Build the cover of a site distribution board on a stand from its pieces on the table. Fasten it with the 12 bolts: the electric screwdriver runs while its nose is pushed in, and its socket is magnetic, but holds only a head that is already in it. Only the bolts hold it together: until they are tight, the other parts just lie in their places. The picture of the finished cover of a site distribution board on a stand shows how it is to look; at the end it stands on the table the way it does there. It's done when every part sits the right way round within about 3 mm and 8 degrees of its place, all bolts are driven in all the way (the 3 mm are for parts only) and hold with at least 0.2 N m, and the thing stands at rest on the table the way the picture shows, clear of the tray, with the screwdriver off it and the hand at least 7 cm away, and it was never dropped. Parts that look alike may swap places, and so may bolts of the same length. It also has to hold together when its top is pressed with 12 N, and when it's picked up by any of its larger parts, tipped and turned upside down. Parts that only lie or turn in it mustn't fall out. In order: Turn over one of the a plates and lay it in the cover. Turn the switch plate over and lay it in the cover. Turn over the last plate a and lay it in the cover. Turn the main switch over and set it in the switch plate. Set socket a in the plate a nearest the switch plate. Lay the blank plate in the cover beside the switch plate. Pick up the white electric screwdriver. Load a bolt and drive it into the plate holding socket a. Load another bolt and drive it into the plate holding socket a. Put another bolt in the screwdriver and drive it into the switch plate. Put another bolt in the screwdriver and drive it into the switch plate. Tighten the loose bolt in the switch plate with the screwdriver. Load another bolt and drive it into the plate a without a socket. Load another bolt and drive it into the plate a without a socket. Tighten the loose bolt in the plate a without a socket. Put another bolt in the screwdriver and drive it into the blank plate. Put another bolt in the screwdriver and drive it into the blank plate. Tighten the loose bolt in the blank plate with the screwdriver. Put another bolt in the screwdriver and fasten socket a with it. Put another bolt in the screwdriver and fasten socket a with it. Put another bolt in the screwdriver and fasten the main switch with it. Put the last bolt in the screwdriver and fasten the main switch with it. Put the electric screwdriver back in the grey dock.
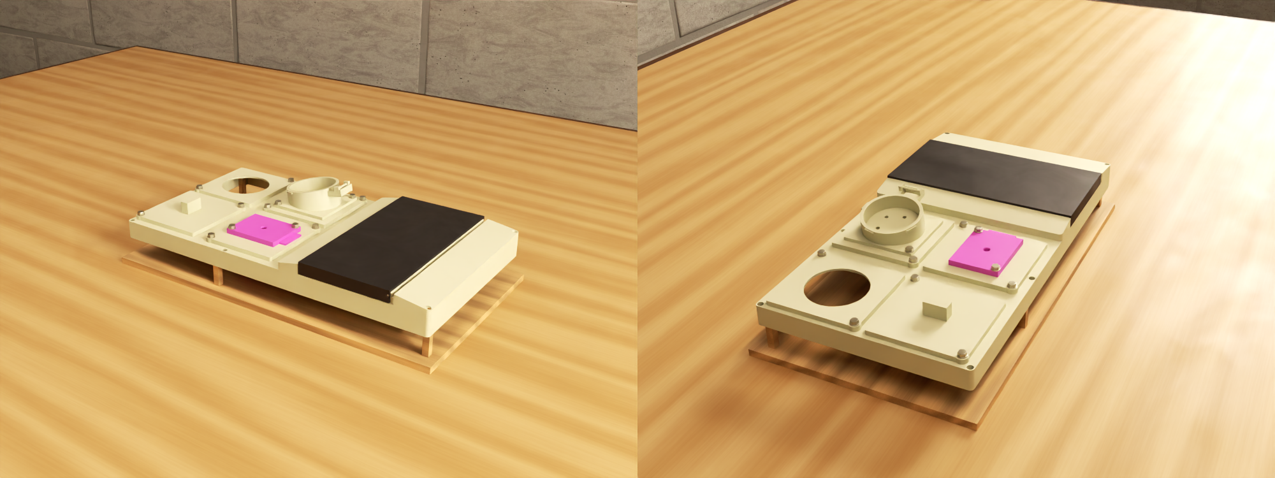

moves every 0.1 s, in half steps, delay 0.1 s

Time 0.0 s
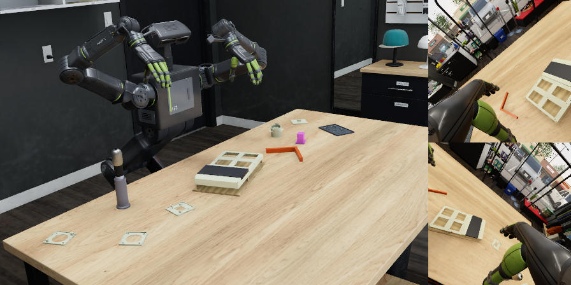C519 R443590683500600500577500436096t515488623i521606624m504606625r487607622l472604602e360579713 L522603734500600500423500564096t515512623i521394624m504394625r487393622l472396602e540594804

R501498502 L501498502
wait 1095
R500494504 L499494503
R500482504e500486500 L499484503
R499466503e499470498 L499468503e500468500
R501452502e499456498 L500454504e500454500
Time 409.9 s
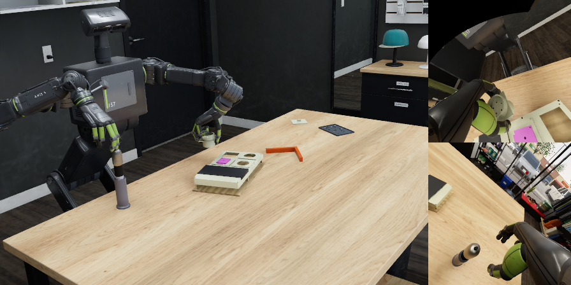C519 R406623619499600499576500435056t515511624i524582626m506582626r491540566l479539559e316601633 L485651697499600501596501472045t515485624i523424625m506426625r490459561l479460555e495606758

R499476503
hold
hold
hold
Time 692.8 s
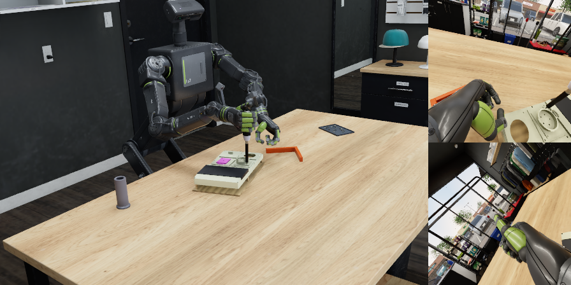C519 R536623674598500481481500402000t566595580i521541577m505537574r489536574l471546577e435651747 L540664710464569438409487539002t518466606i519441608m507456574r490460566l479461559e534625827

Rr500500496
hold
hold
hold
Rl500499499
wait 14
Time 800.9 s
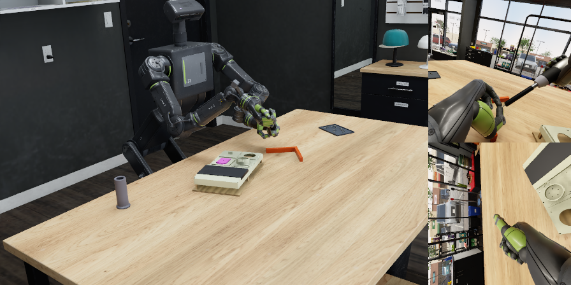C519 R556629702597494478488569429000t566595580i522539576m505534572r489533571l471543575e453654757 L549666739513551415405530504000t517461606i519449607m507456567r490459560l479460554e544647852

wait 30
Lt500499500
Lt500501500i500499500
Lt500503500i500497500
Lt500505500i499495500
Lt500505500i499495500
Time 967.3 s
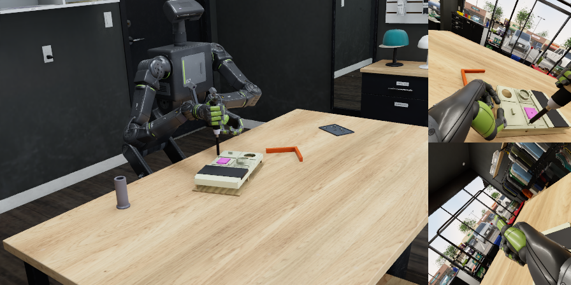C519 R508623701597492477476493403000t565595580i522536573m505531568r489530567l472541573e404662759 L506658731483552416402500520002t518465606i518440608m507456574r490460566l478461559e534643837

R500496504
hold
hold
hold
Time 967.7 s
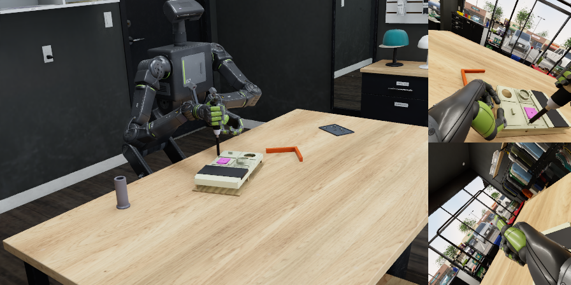C519 R508623701597492477476493403000t565595580i522536573m505531568r489530567l472541573e404662759 L506658731483552416402500520002t518465606i518440608m507456574r490460566l478461559e534643837

hold
hold
hold
R498498504
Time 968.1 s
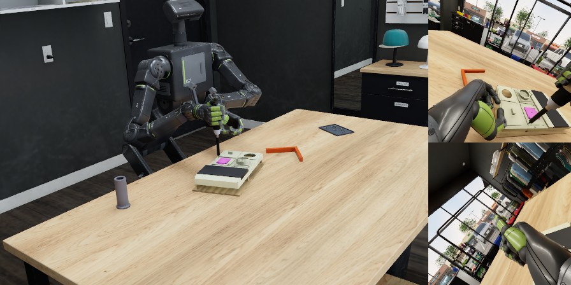C519 R508623701597492477476493403000t565595580i522536573m505531568r489530567l472541573e404662759 L506658731483552416402500520002t518465606i518440608m507456574r490460566l478461559e534643837

R495498503
hold
hold
hold
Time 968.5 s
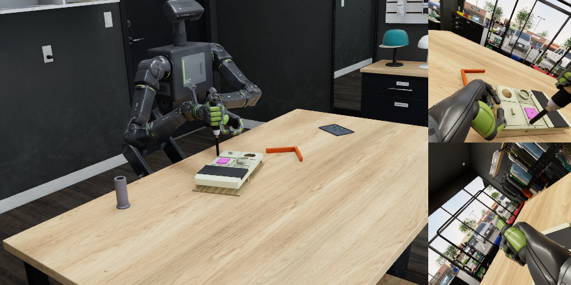C519 R508623701597492477476493403000t565595580i522536573m505531568r489530567l472541573e404662759 L506658731483552416402500520002t518465606i518440608m507456574r490460566l478461559e534643837

R498496501
R499496503
hold
R502498503
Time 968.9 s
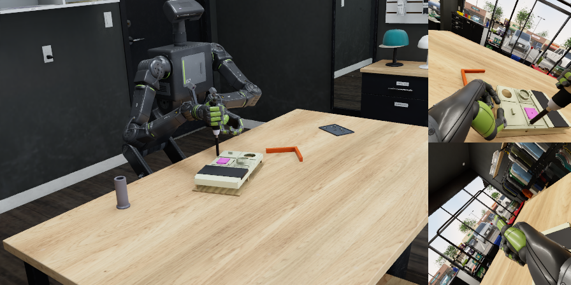C519 R508623701597492477476493403000t565595580i522536573m505531568r489530567l472541573e404662759 L506658731483552416402500520002t518465606i518440608m507456574r490460566l478461559e534643837

R502498503
R500500504
R499500503
R499500503
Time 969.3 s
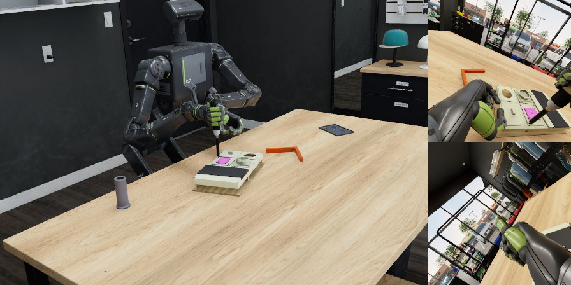C519 R508624701597492477476493403000t565595580i522536573m505531568r489530567l472541573e404662760 L506658731483552416402500520002t518465606i518440608m507456574r490460566l478461559e534643837

hold
hold
hold
hold
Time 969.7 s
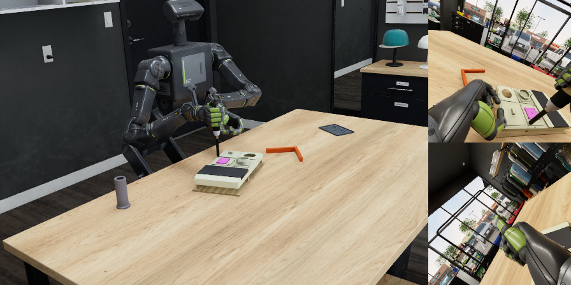C519 R508624701597492477476493403000t565595580i522536573m505531568r489530567l472541573e404662760 L506658731483552416402500520002t518465606i518440608m507456574r490460566l478461559e534643837

hold
hold
hold
hold
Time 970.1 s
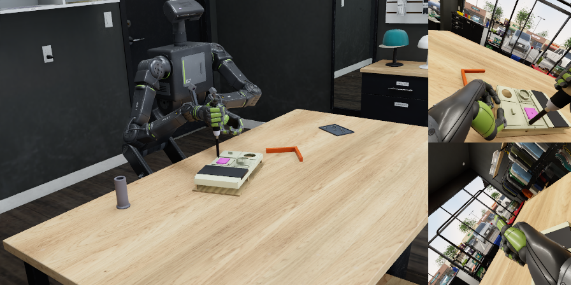C519 R508624701597492477476493403000t565595580i522536573m505531568r489530567l472541573e404662760 L506658731483552416402500520002t518465606i518440608m507456574r490460566l478461559e534643837

hold
hold
hold
hold
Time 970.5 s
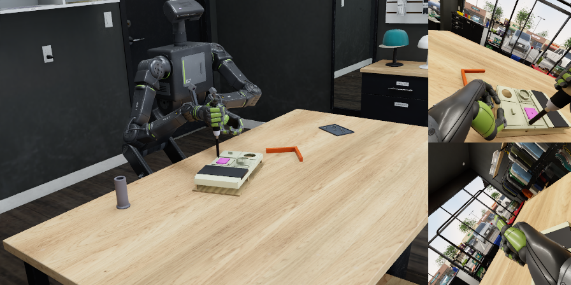C519 R508624701597492477476493403000t565595580i522536573m505531568r489530567l472541573e404662760 L506658731483552416402500520002t518465606i518440608m507456574r490460566l478461559e534643837

hold
hold
hold
hold
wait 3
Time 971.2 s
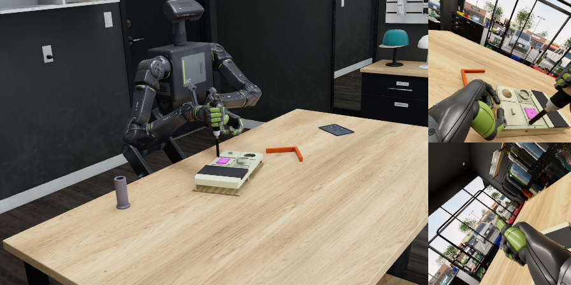C519 R508624701597492477476493403000t565595580i522536573m505531568r489530567l472541573e404662760 L506658731483552416402500520002t518465606i518440608m507456574r490460566l478461559e534643837

hold
hold
hold
hold
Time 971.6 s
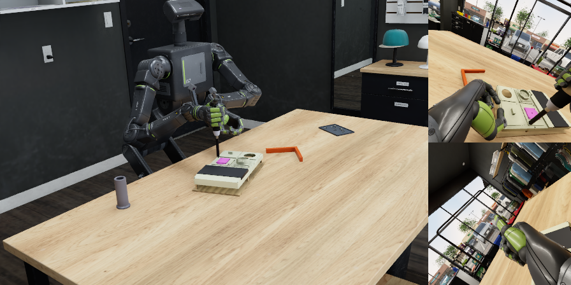C519 R508624701597492477476493403000t565595580i522536573m505531568r489530567l472541573e404662760 L506658731483552416402500520002t518465606i518440608m507456574r490460566l478461559e534643837

hold
hold
hold
hold
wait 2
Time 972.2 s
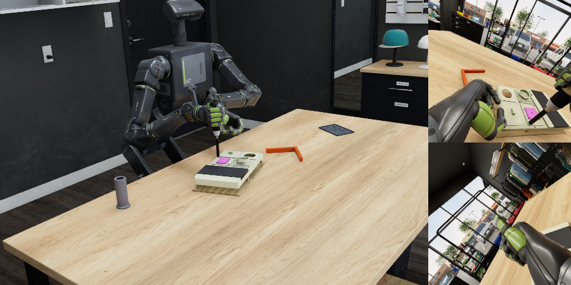C519 R508624701597492477476493403000t565595580i522536573m505531568r489530567l472541573e404662760 L506658731483552416402500520002t518465606i518440608m507456574r490460566l478461559e534643837

hold
hold
hold
hold
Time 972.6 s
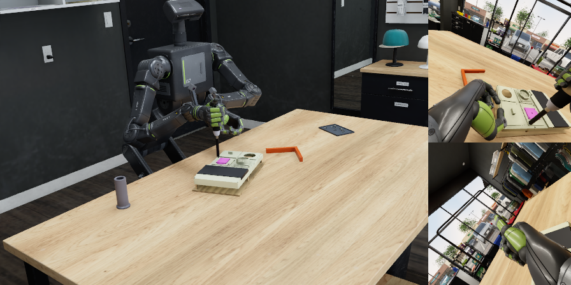C519 R508624701597492477476493403000t565595580i522536573m505531568r489530567l472541573e404662760 L506658731483552416402500520002t518465606i518440608m507456574r490460566l478461559e534643837

hold
hold
hold
hold
hold
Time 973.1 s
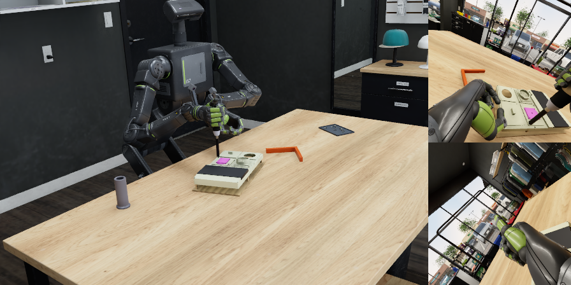C519 R508624701597492477476493403000t565595580i522536573m505531568r489530567l472541573e404662760 L506658731483552416402500520002t518465606i518440608m507456574r490460566l478461559e534643837

hold
hold
hold
hold
hold
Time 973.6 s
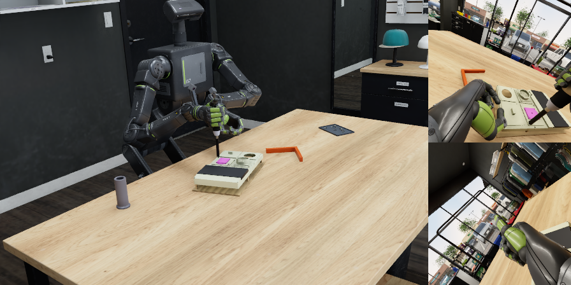C519 R508624701597492477476493403000t565595580i522536573m505531568r489530567l472541573e404662760 L506658731483552416402500520002t518465606i518440608m507456574r490460566l478461559e534643837

hold
hold
hold
hold
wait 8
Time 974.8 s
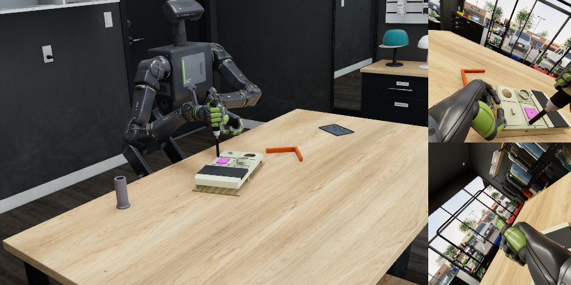C519 R508624701597492477476493403000t565595580i522536573m505531568r489530567l472541573e404662760 L506658731483552416402500520002t518465606i518440608m507456574r490460566l478461559e534643837

hold
hold
hold
hold
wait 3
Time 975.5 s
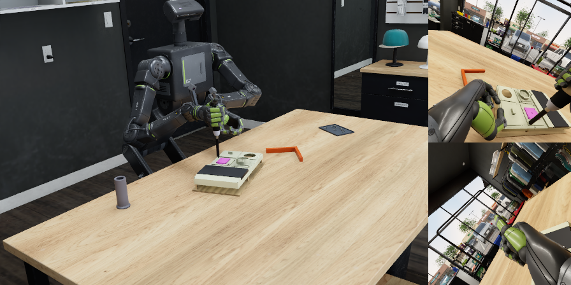C519 R508624701597492477476493403000t565595580i522536573m505531568r489530567l472541573e404662760 L506658731483552416402500520002t518465606i518440608m507456574r490460566l478461559e534643837

hold
hold
hold
hold
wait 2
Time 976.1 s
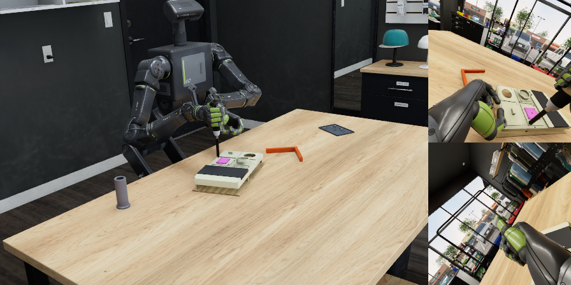C519 R508624701597492477476493403000t565595580i522536573m505531568r489530567l472541573e404662760 L506658731483552416402500520002t518465606i518440608m507456574r490460566l478461559e534643837

hold
hold
hold
hold
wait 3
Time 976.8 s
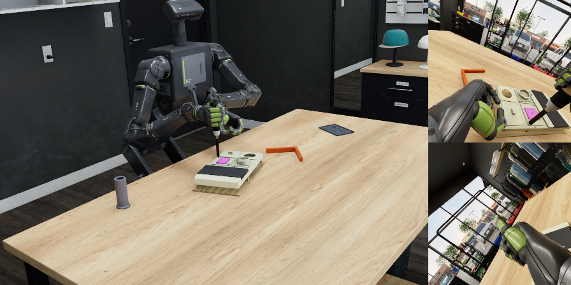C519 R508624701597492477476493403000t565595580i522536573m505531568r489530567l472541573e404662760 L506658731483552416402500520002t518465606i518440608m507456574r490460566l478461559e534643837

hold
hold
hold
hold
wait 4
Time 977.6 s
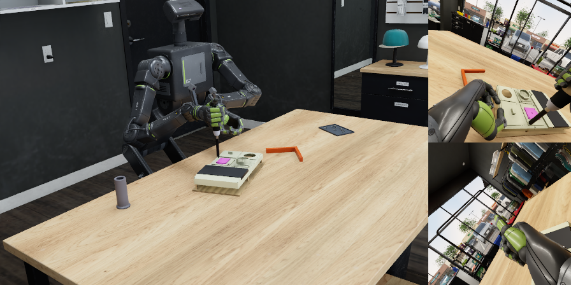C519 R508624701597492477476493403000t565595580i522536573m505531568r489530567l472541573e404662760 L506658731483552416402500520002t518465606i518440608m507456574r490460566l478461559e534643837

hold
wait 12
R499498503
R499500503
R498502501
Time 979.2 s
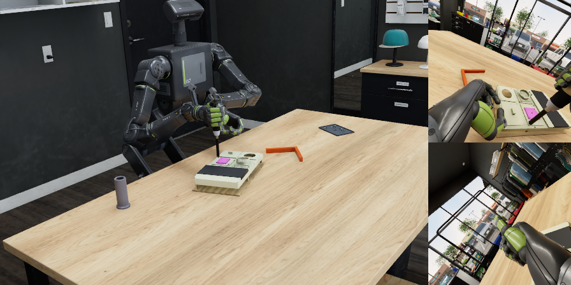C519 R508624701597492477476493403000t565595580i522536573m505531568r489530567l472541573e404662760 L506658731483552416402500520002t518465606i518440608m507456574r490460566l478461559e534643837

R500506500
R500508500
R501508502
R499508503
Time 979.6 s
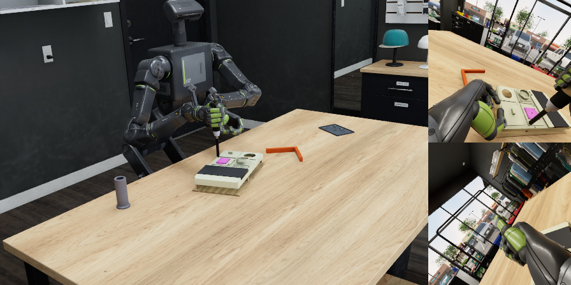C519 R508624701597492477476493403000t565595580i522536573m505531568r489530567l472541573e404662760 L506658731483552416402500520002t518465606i518440608m507456574r490460566l478461559e534643837

hold
R498506501
R498506501500500500500
Rr499502495
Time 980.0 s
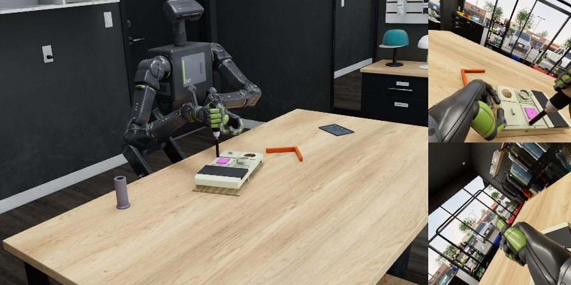C519 R508625700597493477476493403000t565595580i522536573m505531568r489530567l472541573e404662760 L506658731483552416402500520002t518465606i518440608m507456574r490460566l478461559e534643837

hold
R499506503
R498508501i500502494r500502495l500500498
Rm500503494
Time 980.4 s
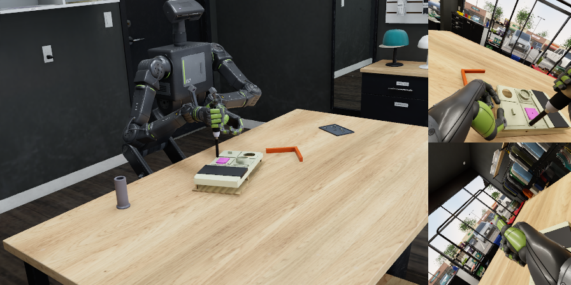C519 R508625700597493477477493403000t565595580i522535572m505531567r489529566l472541573e403662760 L506658731483552416402500520002t518465606i518440608m507456574r490460566l478461559e534643837

Rr500502495
R500506504m500503493l500500498
Ri500502494
R501508502
